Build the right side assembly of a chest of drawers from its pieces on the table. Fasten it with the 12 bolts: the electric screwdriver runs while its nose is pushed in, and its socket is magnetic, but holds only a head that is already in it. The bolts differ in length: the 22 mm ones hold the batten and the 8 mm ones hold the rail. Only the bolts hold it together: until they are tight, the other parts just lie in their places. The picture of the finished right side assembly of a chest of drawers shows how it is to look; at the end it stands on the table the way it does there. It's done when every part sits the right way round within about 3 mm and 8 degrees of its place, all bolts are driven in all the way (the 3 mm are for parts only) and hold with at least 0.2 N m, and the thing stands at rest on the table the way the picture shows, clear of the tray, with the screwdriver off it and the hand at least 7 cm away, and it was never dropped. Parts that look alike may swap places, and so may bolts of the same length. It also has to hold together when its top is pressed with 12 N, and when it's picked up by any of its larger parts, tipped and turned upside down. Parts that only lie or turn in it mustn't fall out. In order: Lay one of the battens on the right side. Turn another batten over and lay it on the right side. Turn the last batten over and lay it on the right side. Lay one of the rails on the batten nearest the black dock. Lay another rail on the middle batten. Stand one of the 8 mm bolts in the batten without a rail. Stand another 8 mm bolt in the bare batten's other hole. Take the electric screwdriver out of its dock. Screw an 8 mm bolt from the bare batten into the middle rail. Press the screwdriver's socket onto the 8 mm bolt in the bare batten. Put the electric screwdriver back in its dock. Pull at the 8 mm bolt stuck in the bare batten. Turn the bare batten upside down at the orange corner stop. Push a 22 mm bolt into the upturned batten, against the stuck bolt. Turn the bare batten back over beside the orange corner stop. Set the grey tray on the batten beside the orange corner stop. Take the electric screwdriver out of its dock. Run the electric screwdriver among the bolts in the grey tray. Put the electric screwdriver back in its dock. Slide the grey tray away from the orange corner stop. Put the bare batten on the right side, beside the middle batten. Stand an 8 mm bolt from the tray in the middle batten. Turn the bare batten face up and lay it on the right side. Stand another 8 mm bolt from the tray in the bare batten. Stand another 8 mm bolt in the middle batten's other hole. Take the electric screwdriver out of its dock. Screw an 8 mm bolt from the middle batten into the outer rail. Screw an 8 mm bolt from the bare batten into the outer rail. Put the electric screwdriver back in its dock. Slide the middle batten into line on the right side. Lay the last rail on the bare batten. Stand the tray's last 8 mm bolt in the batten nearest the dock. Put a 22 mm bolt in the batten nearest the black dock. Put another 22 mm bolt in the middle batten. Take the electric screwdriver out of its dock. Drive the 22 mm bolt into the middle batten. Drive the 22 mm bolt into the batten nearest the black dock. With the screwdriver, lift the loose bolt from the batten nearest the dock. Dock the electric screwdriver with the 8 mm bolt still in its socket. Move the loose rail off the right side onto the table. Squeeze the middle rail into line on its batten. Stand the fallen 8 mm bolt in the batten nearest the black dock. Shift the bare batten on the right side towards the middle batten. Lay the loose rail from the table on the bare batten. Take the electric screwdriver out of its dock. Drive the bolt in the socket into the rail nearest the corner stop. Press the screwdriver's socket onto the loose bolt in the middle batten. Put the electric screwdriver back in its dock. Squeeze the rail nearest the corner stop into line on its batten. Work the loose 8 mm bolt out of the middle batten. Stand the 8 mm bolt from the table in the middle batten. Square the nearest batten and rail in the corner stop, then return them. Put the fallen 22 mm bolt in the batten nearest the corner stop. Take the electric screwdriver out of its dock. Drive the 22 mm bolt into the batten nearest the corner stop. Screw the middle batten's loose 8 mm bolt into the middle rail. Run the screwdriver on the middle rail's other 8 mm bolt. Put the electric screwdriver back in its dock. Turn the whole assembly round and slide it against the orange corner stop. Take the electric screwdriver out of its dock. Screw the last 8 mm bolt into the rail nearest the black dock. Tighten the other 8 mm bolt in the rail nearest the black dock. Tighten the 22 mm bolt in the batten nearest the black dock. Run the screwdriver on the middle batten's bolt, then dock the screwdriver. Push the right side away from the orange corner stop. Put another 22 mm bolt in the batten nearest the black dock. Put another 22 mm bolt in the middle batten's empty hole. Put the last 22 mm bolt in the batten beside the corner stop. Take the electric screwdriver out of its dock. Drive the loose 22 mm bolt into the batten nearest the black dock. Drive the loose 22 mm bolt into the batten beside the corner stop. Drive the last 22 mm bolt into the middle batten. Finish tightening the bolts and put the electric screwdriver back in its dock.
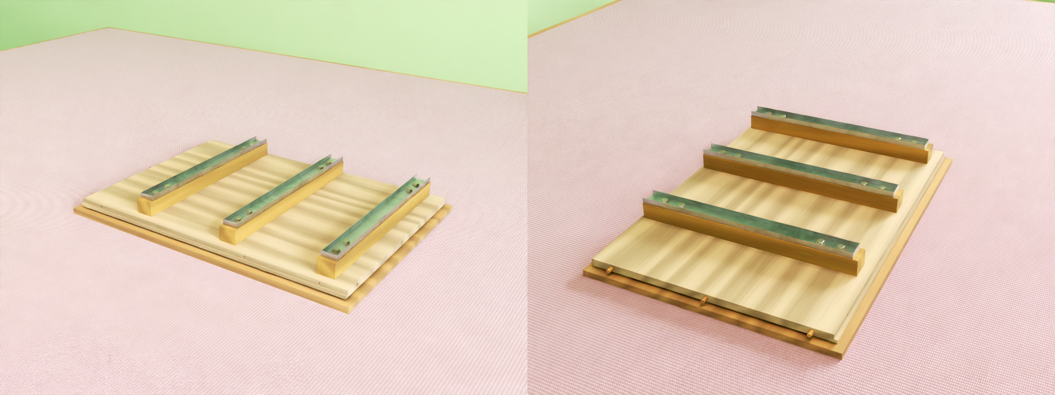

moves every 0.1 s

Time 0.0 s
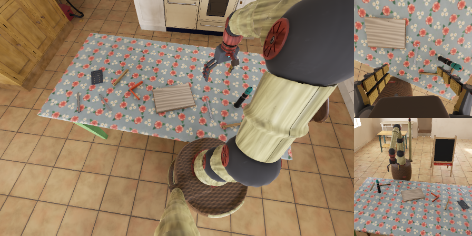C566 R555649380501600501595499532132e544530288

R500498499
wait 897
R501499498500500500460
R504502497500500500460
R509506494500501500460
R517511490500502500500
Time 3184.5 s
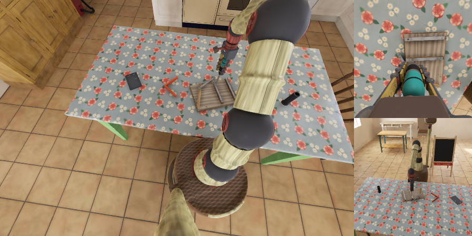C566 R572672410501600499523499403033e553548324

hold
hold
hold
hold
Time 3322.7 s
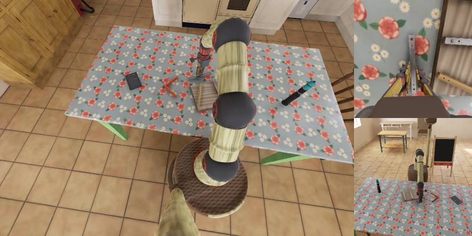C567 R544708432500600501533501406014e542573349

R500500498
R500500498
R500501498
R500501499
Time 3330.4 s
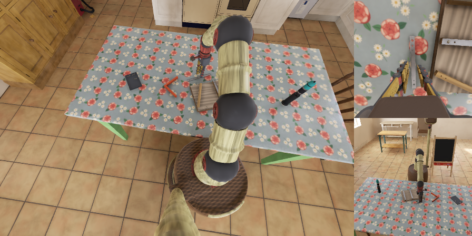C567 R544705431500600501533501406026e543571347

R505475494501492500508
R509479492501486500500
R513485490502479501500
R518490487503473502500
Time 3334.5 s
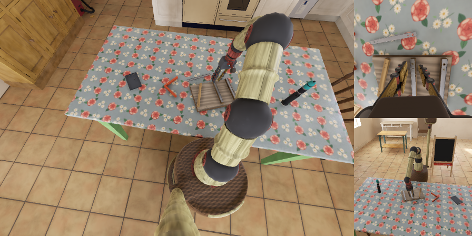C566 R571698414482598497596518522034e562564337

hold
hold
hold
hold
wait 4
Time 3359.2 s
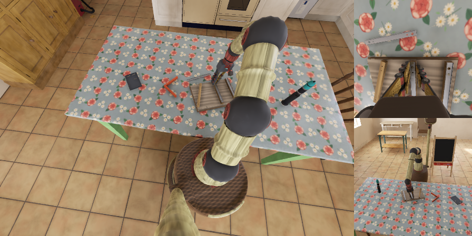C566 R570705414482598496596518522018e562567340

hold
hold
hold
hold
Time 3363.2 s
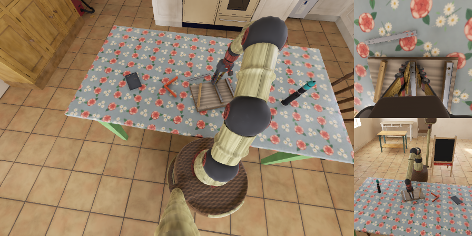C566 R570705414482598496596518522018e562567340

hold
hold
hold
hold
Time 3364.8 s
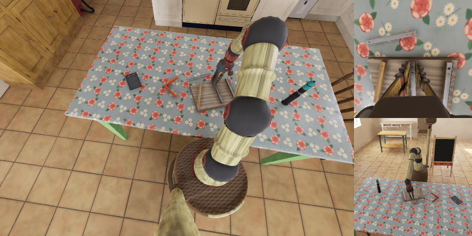C566 R570705414482598496596518522018e562567340

hold
hold
hold
hold
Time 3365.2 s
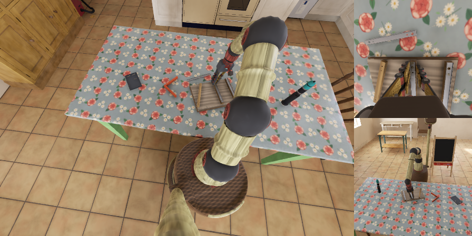C566 R570705414482598496596518522018e562567340

hold
hold
hold
hold
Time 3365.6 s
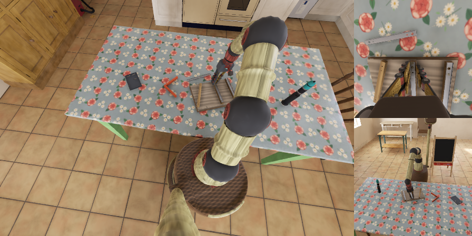C566 R570705414482598496596518522018e562567340

hold
hold
hold
hold
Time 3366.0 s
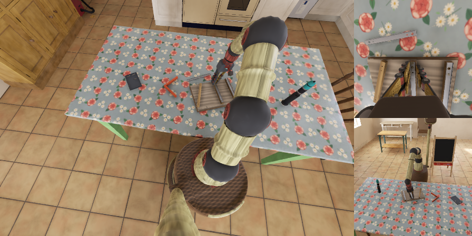C566 R570705414482598496596518522018e562567340

hold
hold
hold
hold
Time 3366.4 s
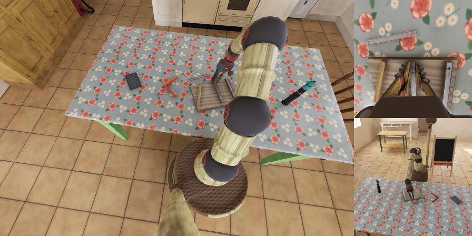C566 R570705414482598496596518522018e562567340

hold
hold
hold
hold
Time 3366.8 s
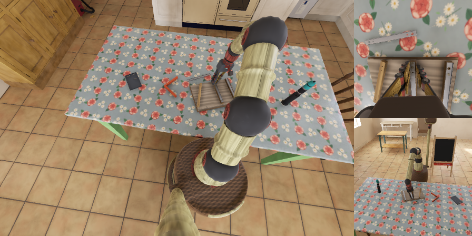C566 R570705414482598496596518522018e562567340

hold
hold
hold
hold
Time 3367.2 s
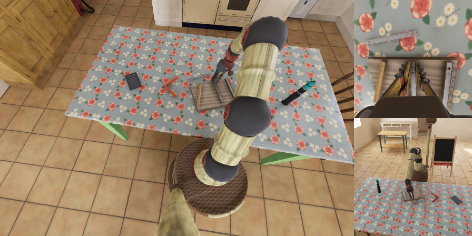C566 R570705414482598496596518522018e562567340

hold
hold
hold
hold
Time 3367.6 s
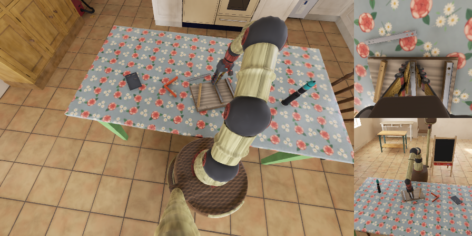C566 R570705414482598496596518522018e562567340

hold
hold
hold
hold
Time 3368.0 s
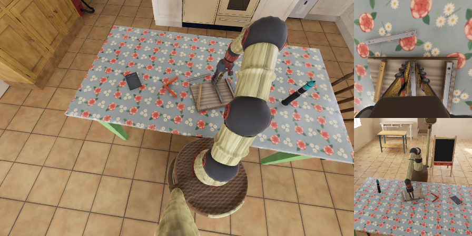C566 R570705414482598496596518522018e562567340

hold
hold
hold
hold
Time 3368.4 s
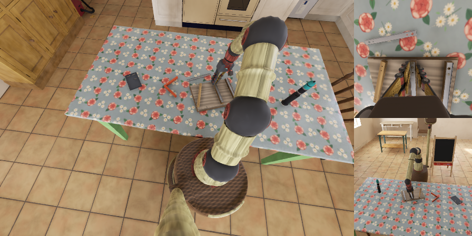C566 R570705414482598496596518522018e562567340

hold
hold
hold
hold
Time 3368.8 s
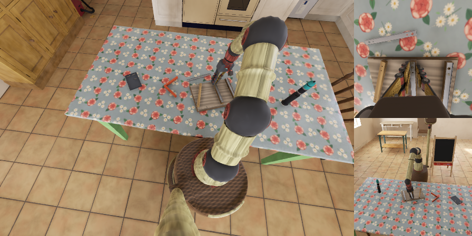C566 R570705414482598496596518522018e562567340

hold
hold
hold
hold
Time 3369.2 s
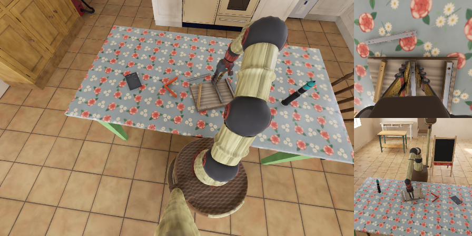C566 R570705414482598496596518522018e562567340

hold
hold
hold
hold
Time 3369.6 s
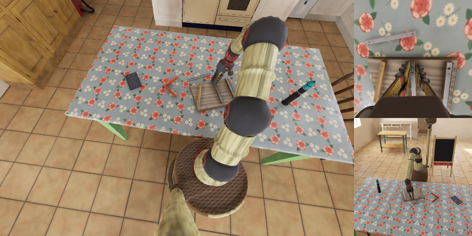C566 R570705414482598496596518522018e562567340

hold
hold
hold
hold
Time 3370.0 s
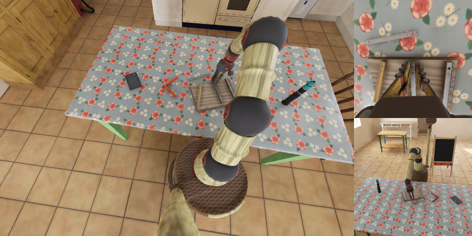C566 R570705414482598496596518522018e562567340

hold
hold
hold
hold
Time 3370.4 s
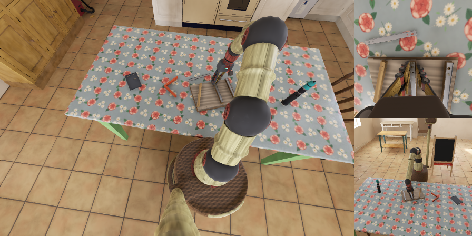C566 R570705414482598496596518522018e562567340

hold
hold
hold
hold
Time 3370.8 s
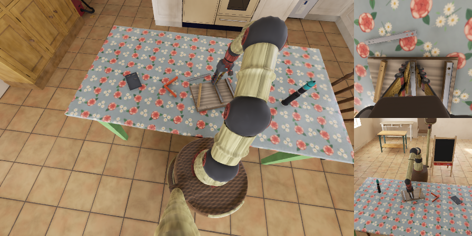C566 R570705414482598496596518522018e562567340

hold
hold
hold
hold
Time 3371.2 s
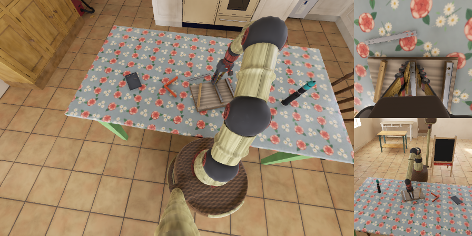C566 R570705414482598496596518522018e562567340

hold
hold
hold
hold
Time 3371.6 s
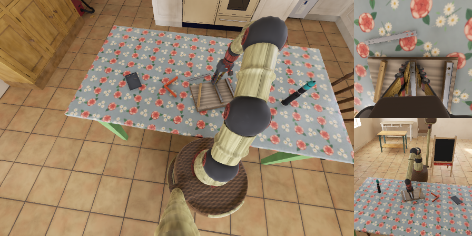C566 R570705414482598496596518522018e562567340

hold
hold
hold
hold
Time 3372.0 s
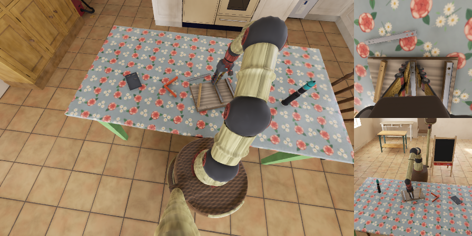C566 R570705414482598496596518522018e562567340

hold
hold
hold
hold
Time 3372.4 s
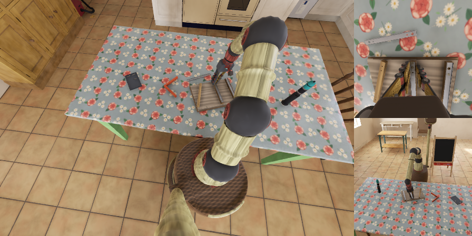C566 R570705414482598496596518522018e562567340

hold
hold
hold
hold
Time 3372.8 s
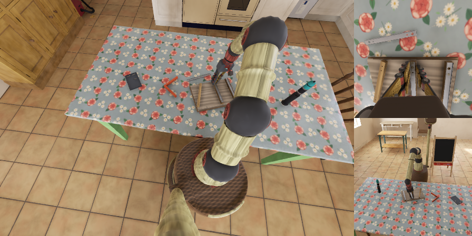C566 R570705414482598496596518522018e562567340

hold
R499498499500500500490
hold
hold
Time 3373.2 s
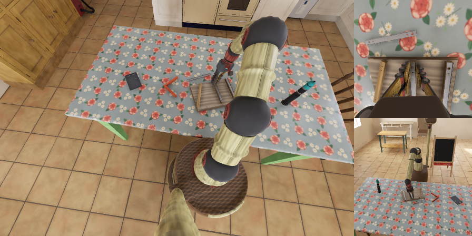C566 R570705414483598496596518522018e562567340

hold
hold
hold
hold
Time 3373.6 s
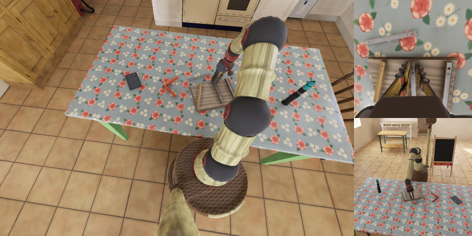C566 R570705414483598496596518522017e562567340

hold
hold
hold
hold
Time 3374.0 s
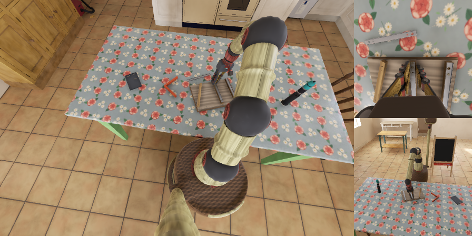C566 R570705414483598496596518522017e562567340

hold
hold
hold
hold
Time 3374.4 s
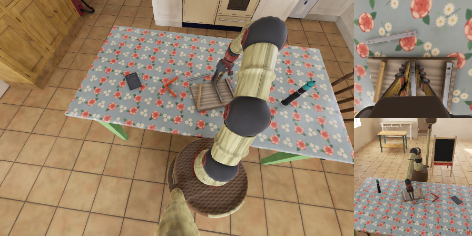C566 R570705414483598496596518522017e562567340

hold
hold
hold
hold
